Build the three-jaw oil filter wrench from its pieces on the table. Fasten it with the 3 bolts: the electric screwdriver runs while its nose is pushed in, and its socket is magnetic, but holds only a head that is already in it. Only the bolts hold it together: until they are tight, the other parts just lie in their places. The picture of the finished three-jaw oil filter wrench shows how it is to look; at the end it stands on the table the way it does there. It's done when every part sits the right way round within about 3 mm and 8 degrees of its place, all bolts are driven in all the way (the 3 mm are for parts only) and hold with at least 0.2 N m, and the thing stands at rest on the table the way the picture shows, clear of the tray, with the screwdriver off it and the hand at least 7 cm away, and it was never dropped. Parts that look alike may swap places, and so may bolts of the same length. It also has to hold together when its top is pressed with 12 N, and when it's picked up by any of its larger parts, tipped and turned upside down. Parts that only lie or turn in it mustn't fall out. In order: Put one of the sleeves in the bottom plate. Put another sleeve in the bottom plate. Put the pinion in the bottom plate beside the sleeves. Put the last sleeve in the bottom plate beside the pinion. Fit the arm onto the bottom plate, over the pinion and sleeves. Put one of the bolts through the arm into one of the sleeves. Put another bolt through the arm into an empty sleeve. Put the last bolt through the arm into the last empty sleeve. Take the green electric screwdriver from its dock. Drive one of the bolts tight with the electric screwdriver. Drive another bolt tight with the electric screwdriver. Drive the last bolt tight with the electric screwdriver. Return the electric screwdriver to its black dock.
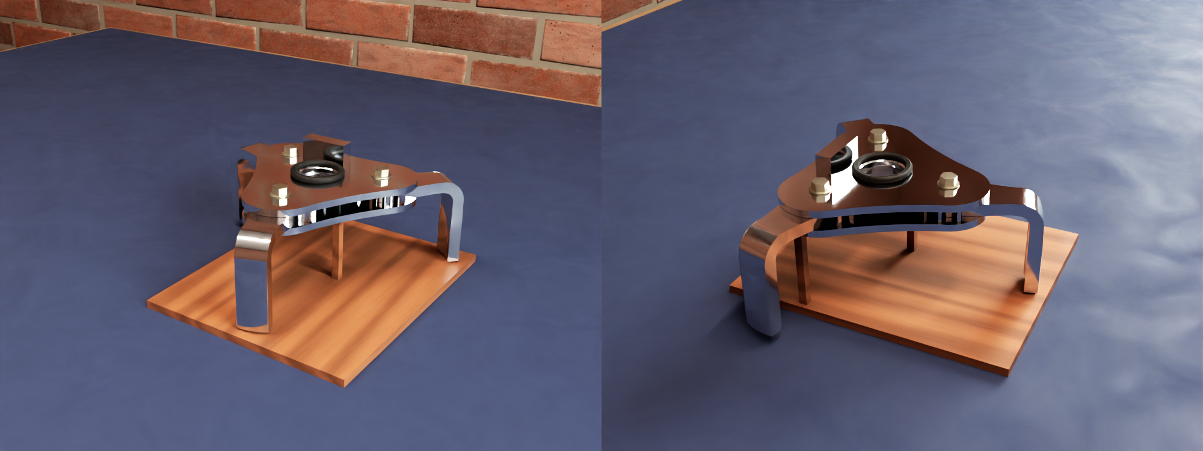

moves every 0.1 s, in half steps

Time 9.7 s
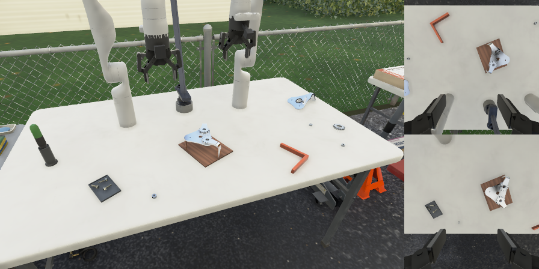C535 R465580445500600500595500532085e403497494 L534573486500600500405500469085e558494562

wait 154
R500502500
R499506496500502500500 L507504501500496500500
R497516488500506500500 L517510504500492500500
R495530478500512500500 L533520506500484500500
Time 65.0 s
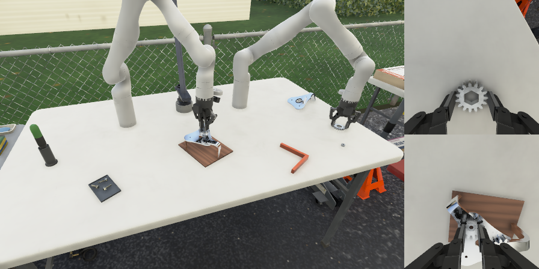C535 R502648475499600499575500434022e448511489 L677667510500600500594500466055e622533522

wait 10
R500498500 L500498500
R500496500 L500494500
R502490499 L498488501
R502484499 L498480501
R499478498 L496472500
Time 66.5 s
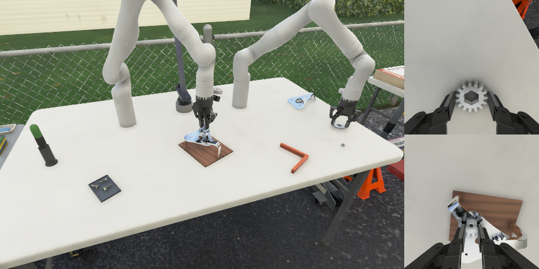C535 R502646475499600499575500434022e447511489 L677665510500600500594500466055e621532522

R491476495 L493468499500504500500
R480478487500504500500 L476470495500510500500
R467482477500508500539 L457476489501518502500e468472500
R448486463500510500500 L437480482501528502500
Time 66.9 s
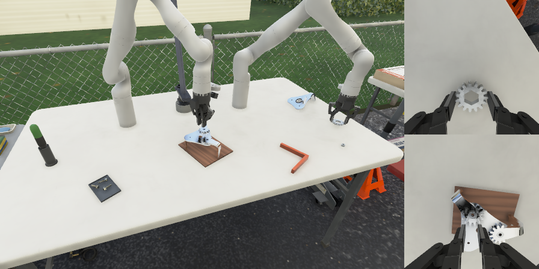C535 R499642473499600499573500432022e442508489 L673660509500600499592500461055e616526524

R433488452500512500500 L420484483501534502500
R423492443500516500500 L406486480501540502500
R416496441502518499500 L396488473501544502500
R410496437502518499500 L394488472501544502500
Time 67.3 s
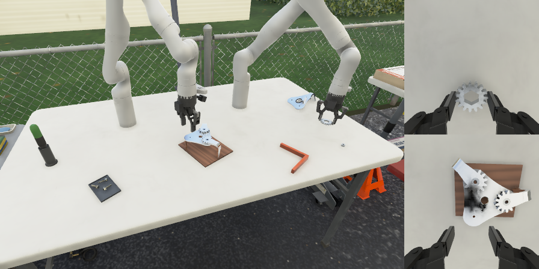C535 R482640461500600500565500424061e432504487 L653656504499600500576501435055e606518525

R410494433500516500500 L393488474501544502500e439466499
R411496435500516500500 L393486474501544502500
R414498436500518500500 L393488476501544502500
R414498437500518500500e468496491 L395488475501544502500
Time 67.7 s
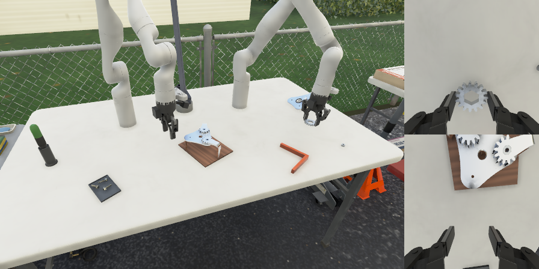C535 R463639448500600500555500417061e421502484 L631654499498600501551502414055e593511525

R416498437500518500500 L395488475501546502500
R414498436500518500500 L393488474501546502500
R415498435500516500500 L393488474501544504500
R417498434500516500500 L394488474500544504500
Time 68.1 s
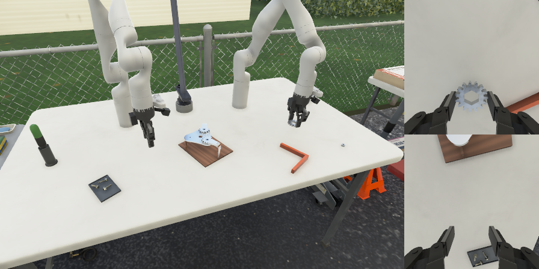C535 R445638434501600500544500410061e414502481 L608652493498600502520503402055e583507527

R418500436500518500500 L396488473500544504500
R413500438501518502500 L396488471499544503500
R411500439501518502500 L394488472501544502500
R412498436500518500500 L394490474499546503500e456494492
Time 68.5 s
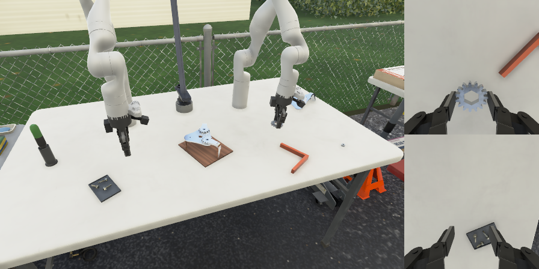C535 R427638421500600500532500405061e408503475 L586649487497600503487503401055e575505527

R411496435500518500500 L394492474500546504500
R415498435498516501500 L394492474500544504500
R421502439500514500500 L394490474499544503500
R434508449500514500500 L397488475499544503500
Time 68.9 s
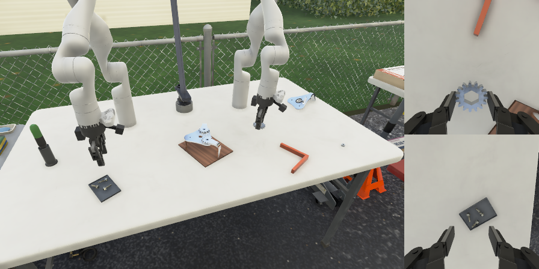C535 R409638407501600500521500402061e401507468 L564647481496600504455502411055e567504525

R445514460500512500500 L397488475500544504500
R466520475 L395490475500546504500
R479520485498504501500 L393492476500546504500
R493518494 L393490476500544504500
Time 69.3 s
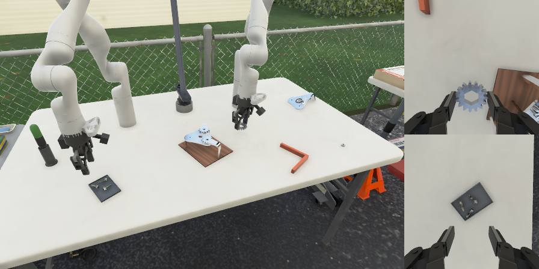C535 R400641401501600500515500401061e398510462 L541645476495600505428500430055e561506521

R499512498 L394490474500544504500e460514471
R502508499 L394488474499544503500
L396488471497544503500
R501500502 L401490473498544505500
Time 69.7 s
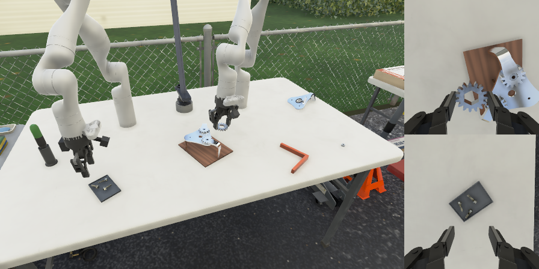C535 R400643401500600500515500401061e398511461 L519643470495600506410498457055e552509515

L403492474500542504500
L416500480499534503500
L432508482499526503500
L457516489499518503500
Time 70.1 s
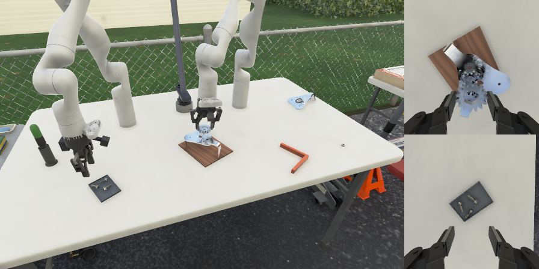C535 R400643401500600500515500401061e398511461 L501643465494600507402496482055e546515507

L472518494499512503500
L485516500
L496512500
L500506500
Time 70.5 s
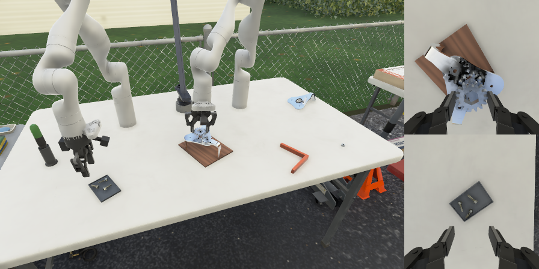C535 R400643401500600500515500401061e398511461 L497646465494600507401495487055e544517504

hold
hold
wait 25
L500500500
L500506500
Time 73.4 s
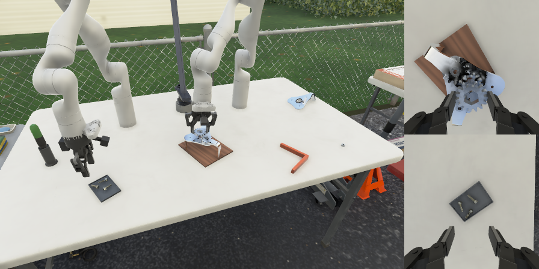C535 R400643401500600500515500401061e398511461 L497647465494600507401494487055e544517504

L501510497
L502510499
L502506499
L503506501
